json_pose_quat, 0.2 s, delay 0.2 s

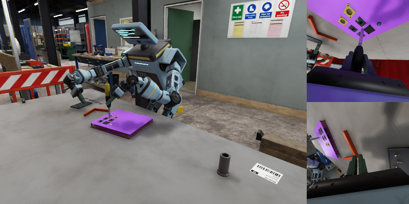R 624 -158 71, -15 65 -75, 17 -73 -66, 6. L 628 218 158, 52 -49 -70, 68 73 0, 30. Base. Camera 1184 1174 523, -66 -68 -32, -71 70 0
{"right": {"position": [0.624, -0.158, 0.071], "rotation": [0.353, -0.929, -0.105, 0.039], "gripper": 0.006}, "left": {"position": [0.628, 0.218, 0.158], "rotation": [0.360, 0.339, 0.857, -0.144], "gripper": 0.030}, "base": [0.000, 0.000, 0.000]}

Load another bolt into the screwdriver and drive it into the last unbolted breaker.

{"right": {"position": [0.627, -0.185, 0.068], "rotation": [0.245, -0.955, 0.138, 0.097], "gripper": 0.008}, "left": {"position": [0.628, 0.218, 0.156], "rotation": [0.361, 0.338, 0.857, -0.143], "gripper": 0.000}}
